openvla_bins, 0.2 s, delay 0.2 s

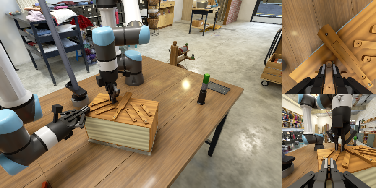R -238 71 667, 53 -48 70, 85 28 -45, 4. L -129 16 728, 2 82 57, 55 46 -70, 15. Camera 619, -3 -82 -57

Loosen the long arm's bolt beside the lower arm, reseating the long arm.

128 128 128 128 128 128 0 128 128 128 128 128 128 1
